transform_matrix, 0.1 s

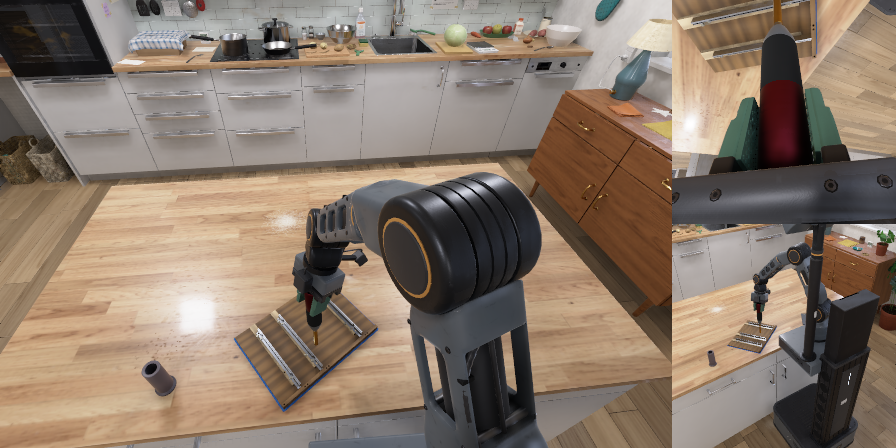R 421 185 241, -16 21 -97, -80 -61 0, 35. Base. Camera 23 161 829, 73 -5 -68, -7 -100 0
matrix: 0.585 -0.796 -0.156 0.421 -0.768 -0.605 0.210 0.185 -0.262 -0.004 -0.965 0.241; gripper: 0.035
base: 0.000 0.000 0.000

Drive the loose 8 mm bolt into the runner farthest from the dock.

matrix: 0.586 -0.796 -0.155 0.445 -0.768 -0.606 0.206 0.142 -0.258 -0.002 -0.966 0.241; gripper: 0.000
